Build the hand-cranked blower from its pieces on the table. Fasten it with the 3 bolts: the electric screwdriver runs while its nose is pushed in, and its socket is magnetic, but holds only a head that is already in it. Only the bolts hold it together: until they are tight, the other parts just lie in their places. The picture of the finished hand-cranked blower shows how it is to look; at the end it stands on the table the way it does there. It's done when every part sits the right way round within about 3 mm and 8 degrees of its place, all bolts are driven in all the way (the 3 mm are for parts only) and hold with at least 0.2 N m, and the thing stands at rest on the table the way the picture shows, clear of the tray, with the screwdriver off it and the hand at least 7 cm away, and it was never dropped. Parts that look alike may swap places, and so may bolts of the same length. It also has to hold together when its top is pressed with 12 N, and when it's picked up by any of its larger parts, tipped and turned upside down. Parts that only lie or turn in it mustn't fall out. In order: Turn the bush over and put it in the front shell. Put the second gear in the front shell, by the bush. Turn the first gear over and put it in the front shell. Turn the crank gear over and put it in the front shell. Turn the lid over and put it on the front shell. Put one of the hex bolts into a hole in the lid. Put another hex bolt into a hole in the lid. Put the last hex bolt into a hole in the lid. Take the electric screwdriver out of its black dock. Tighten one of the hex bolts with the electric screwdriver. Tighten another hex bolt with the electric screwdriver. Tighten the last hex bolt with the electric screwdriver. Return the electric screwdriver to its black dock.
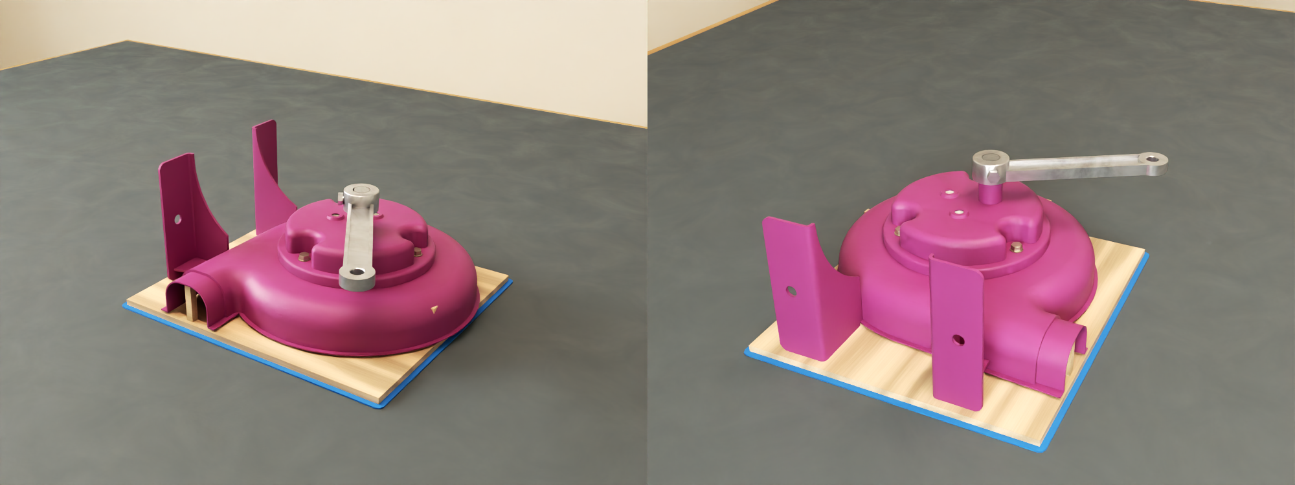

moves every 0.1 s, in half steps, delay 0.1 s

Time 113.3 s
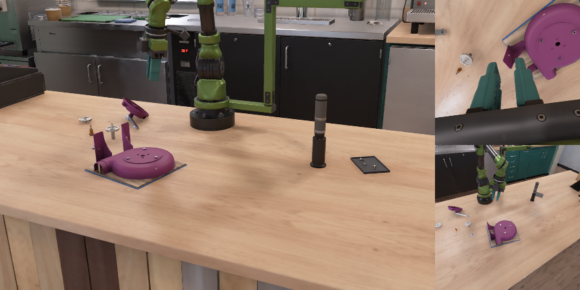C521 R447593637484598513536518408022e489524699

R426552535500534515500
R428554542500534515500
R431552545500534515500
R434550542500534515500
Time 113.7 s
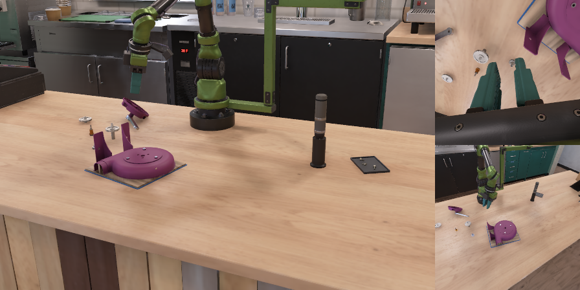C521 R432605646478596518509521403022e486524696

R436550543497532516500
R435550547497532516500
R434550550497532516500
R432554550496532518500
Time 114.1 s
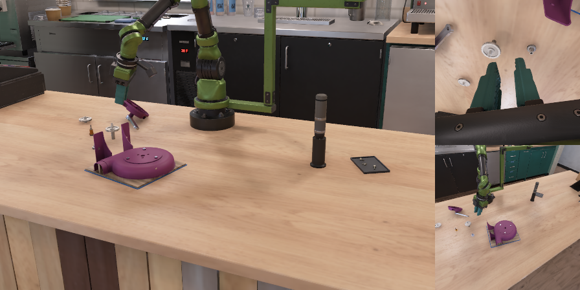C521 R418616655473594523483519403022e482526692

R433560552495532517500
R434562555495532517500
R438560556495532517500
R441558555494530519500
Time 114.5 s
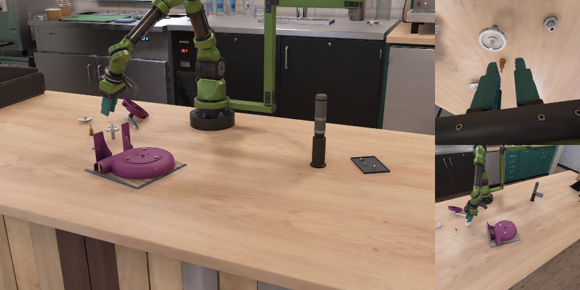C521 R403629667468591527458512410022e476529684

R445556554495528517500
R455552551495526515500
R466540540496520513500
R477526526497514510500
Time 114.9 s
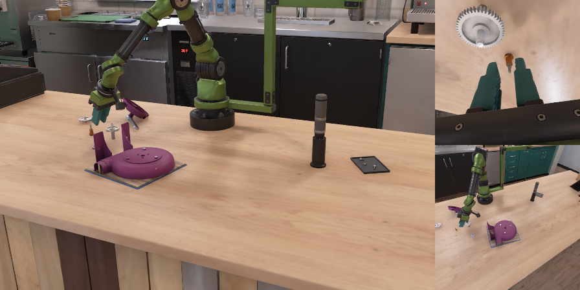C521 R392640678463588531439503421022e468535676

R485514514498508506500
R492504504
hold
hold
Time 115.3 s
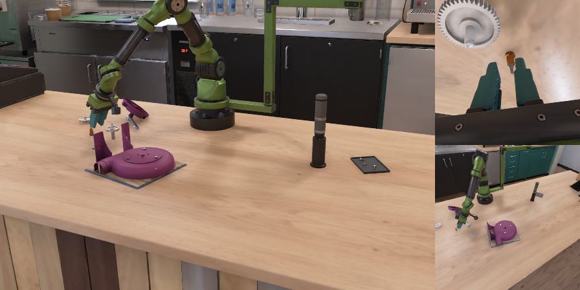C521 R390643681462587532435499424022e465538674

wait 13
R498502499
R492512504
R487524507
R485528508
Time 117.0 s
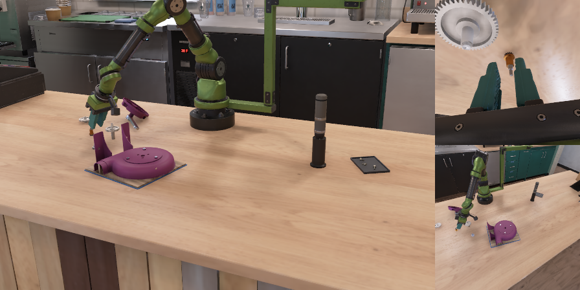C521 R389645681461587532435500424022e464538673

R485528508
R489522507
R492516506
R494512505
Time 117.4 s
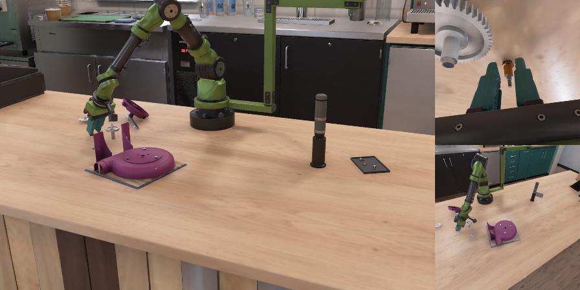C521 R386650683462587532436500424022e460542671

R494512505500500500497
hold
hold
hold
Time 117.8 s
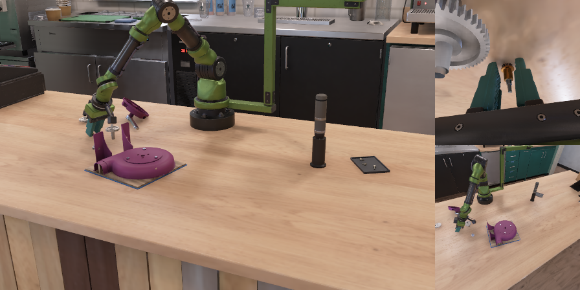C521 R385652683462587532435500424019e458544670

R500500500500500500497
hold
R500500500500500500497
hold
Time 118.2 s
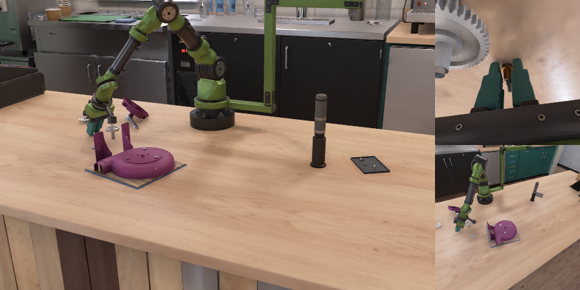C521 R385652683462587532435500424013e458544670

R500500500500500500497
hold
R500500500500500500497
hold
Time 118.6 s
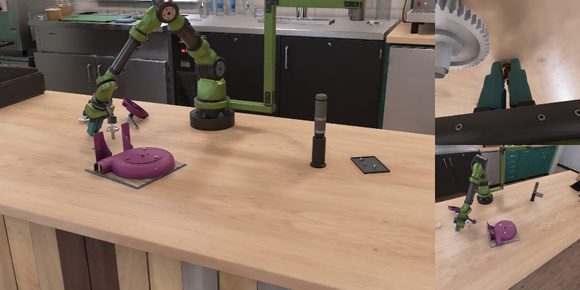C521 R385652683461587532435499424011e458544670

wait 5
Re519514466
hold
hold
hold
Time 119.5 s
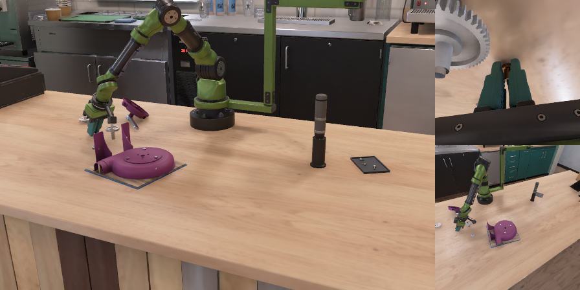C521 R385652683462587532436499424011e460545666

hold
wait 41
R502496501
R501490503
R499478502
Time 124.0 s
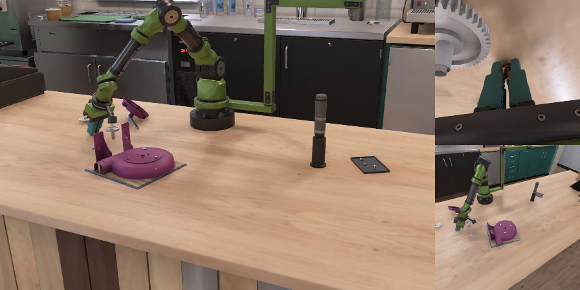C521 R385651683462587532435499424011e461545666

R500470500496500499500
R497472495489502496500
R496482492482504492500
R494488486474506490500
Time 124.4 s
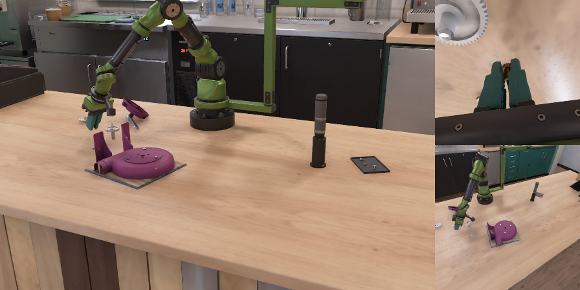C521 R385646683463589527435497424011e462541671

R493492483466508489500
R493494483464508489500
R492494485464506487500
R490496484465506485500
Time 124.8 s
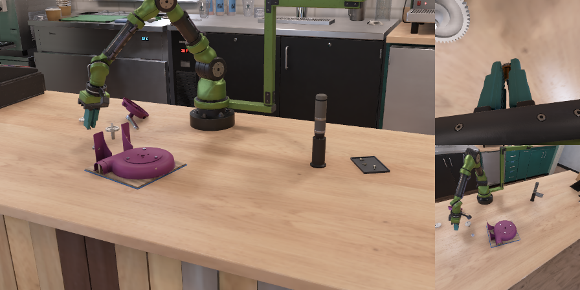C521 R384645680472596507430485430011e457537684

R492498485465508485500
R492498485466508483500
R492498485467508483500
R494500486468508482500
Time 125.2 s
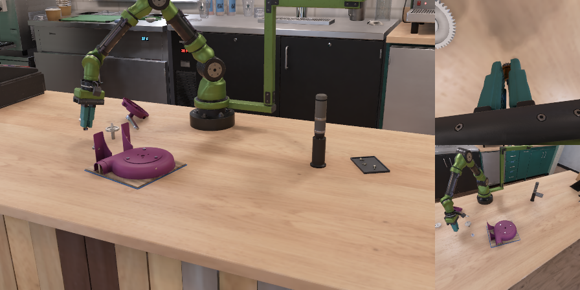C521 R382644676484597483424477439011e450537696

R495500484468508482500e470518528
R493498483467506479500e470522516
R493498483469506480500e469526505
R493500483469506480500e466530500
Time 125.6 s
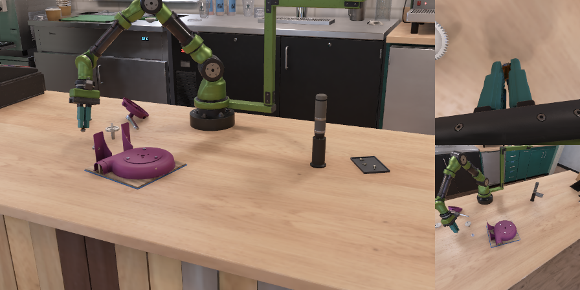C521 R380643673496592461418475449011e443541701

R495500484469506478500e465534497
R495500484470506476500e463538497
R495500484472506476500e464540495
R494500486472504476500e462544494
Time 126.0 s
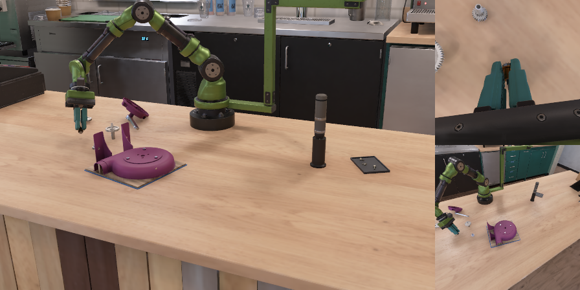C521 R379643669509580441411479458011e436548701

R493500487472504475500e462550494
R495502488472504475500e462556494
R495504488473504473500e462560494
R495506488473502473500e465564499
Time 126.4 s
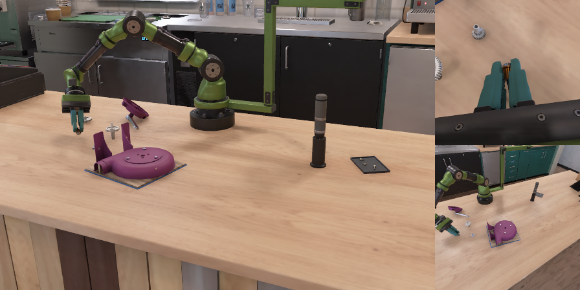C521 R378644667520564426407488464011e428558700

R493508487474502475500e467564504
R495514490479502481500
R497520495486500485500e480548502
R499524497492500491500
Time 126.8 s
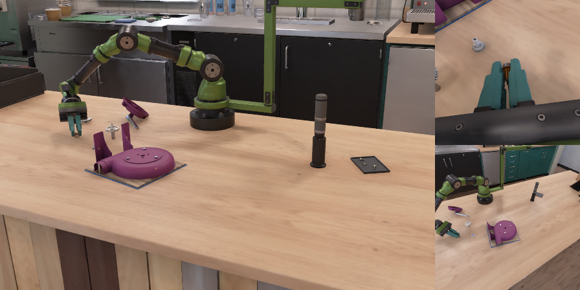C521 R377646664529547416406498466011e421571700

R501522498
R500516500
R498508499
R498504499
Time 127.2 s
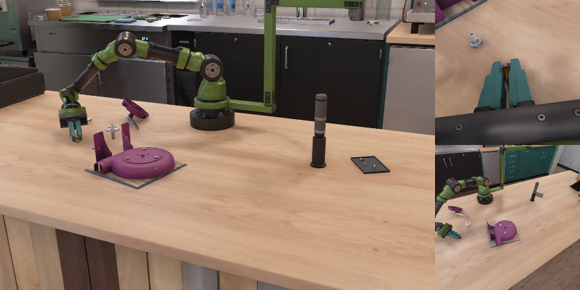C521 R376650664530544415406500466011e419577700

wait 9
R500500500500500500513
hold
hold
hold
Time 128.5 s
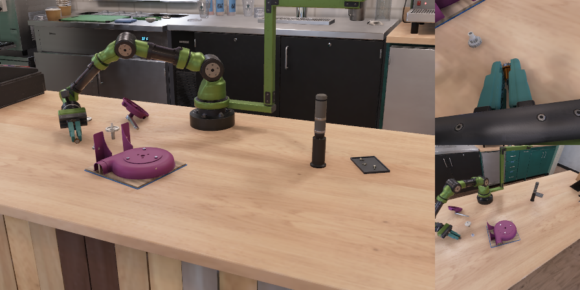C521 R376650664530544416406500466011e419577700

hold
hold
R499498502
R498496506
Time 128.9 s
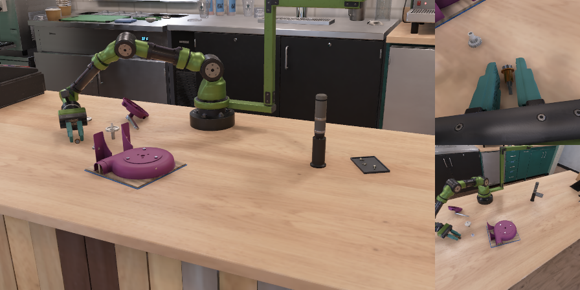C521 R376650664530544416406500466024e419577700

R494492513e499504496
R491486522
R490482526e499502504
R488482530e499504504
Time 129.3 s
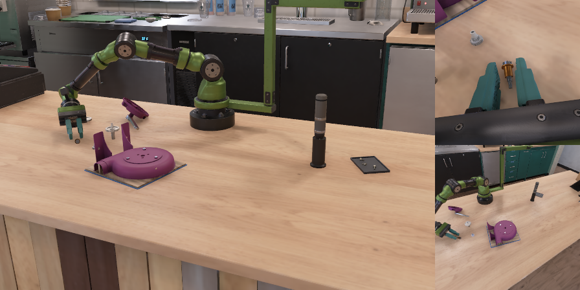C521 R375648668530544416406500466024e419577700

R492486525
R494490519
R496492511
hold
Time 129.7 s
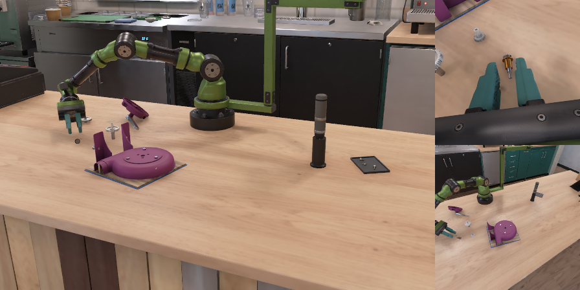C521 R373645672530544416406500466024e419578702

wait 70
R500500500500500500504
R501500498504500501500
R501500496508500502500
R502496492515500507500
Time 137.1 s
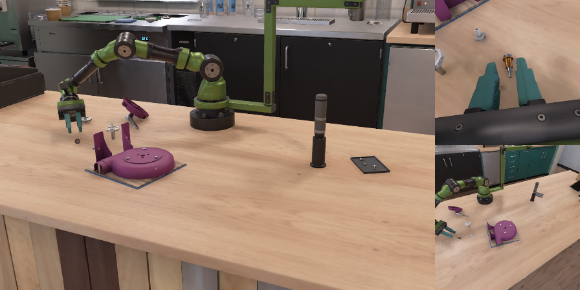C521 R373645673530545416406500466028e419577702

R504494487522500509500
R503492484530500512500e526462443
R502492486534500511500
R504494487536500511500
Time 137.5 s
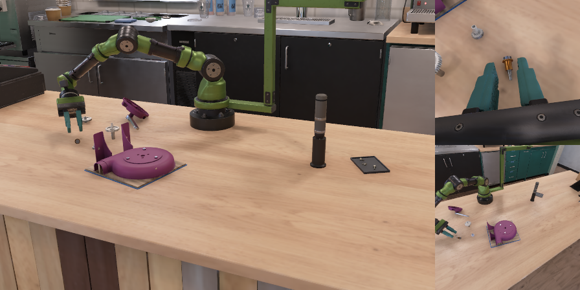C521 R374644670527559424406499466028e423571694

R504494487536500513500
R504496487536500513500
R504496489536500513500
R504496489536500513500
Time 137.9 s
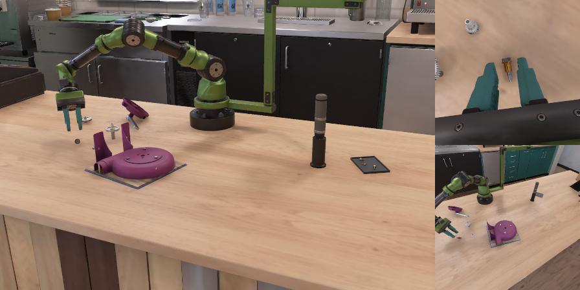C521 R375643667520579442406499466028e431563681

R504496487536500511500
R507498485536498511500
R506500487536498513500
R506502487536500513500
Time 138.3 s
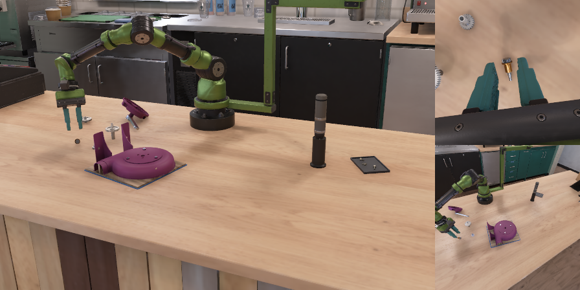C521 R376642665512593466406500466028e440560670

R506506489536500513500e543514442
R506506489536500513500
R506506489536500511500
R506504489532500510500
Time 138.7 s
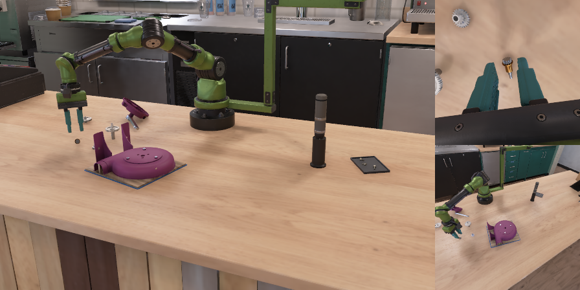C521 R377643662502600491406499466028e449562658

R505504491526500510500
R502504492518500508500
R502502494513500504500
hold
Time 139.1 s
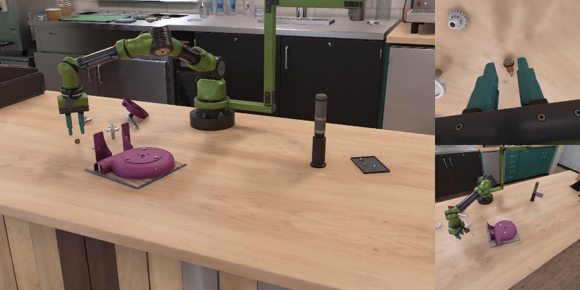C521 R378644660495599511406499466028e456567650

hold
hold
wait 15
R500502500
R499512502
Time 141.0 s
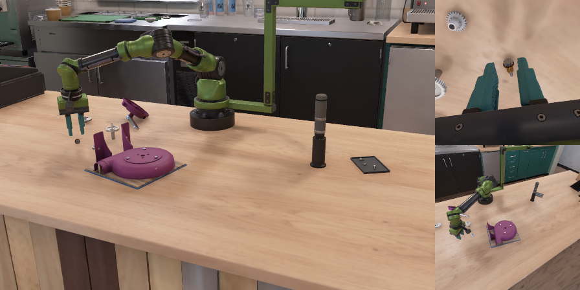C521 R378644660495599514406500466028e456568650

R499524504
R498530506
R498530506
R498526506
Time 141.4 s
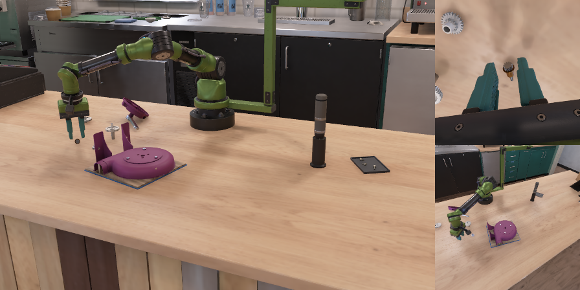C521 R378648660495599514406500466028e456570649

R499520502
R499516502
R499514502502500501497
R499510502
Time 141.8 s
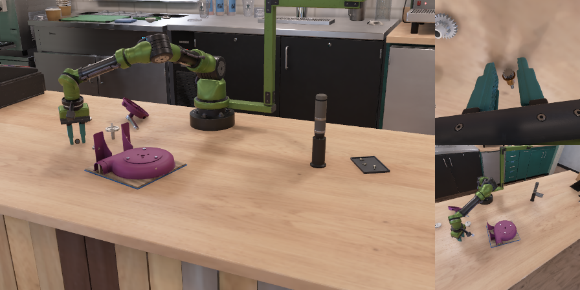C521 R378653661495599514406500466028e454572649

hold
hold
hold
R500500500500500500497
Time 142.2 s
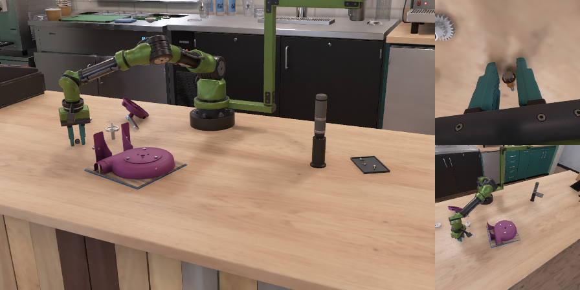C521 R377654661495599515406500466025e454573648

hold
R500500500500500500497
hold
R500500500500500500497
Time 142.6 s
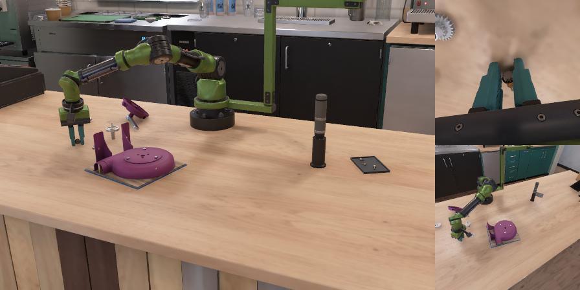C521 R377654661495599515406500466019e454573648

hold
R500500500500500500497
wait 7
Re482450538
hold
